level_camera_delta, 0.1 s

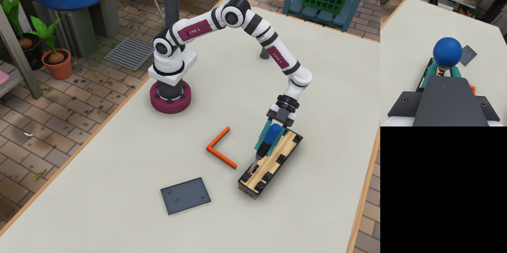R 232 834 587, -45 59 -67, -88 -16 45, 29. Camera 1764, 0 78 63, 100 -1 0

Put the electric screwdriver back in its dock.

R514505508496499507471
